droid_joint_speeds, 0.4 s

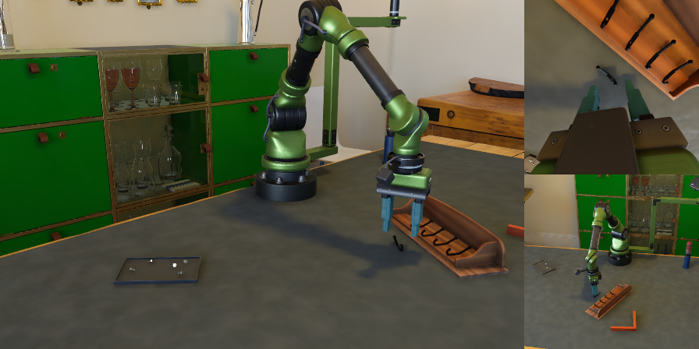R joints 26 34 17 101 -24 56 -130, 420 -94 51, -1 4 -100, 95 32 0, 46. Camera 920 -933 443, -71 65 -29, 68 74 0

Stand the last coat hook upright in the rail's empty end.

[0.10, 0.07, 0.18, -0.02, -0.26, -0.04, -0.82, 0.51]
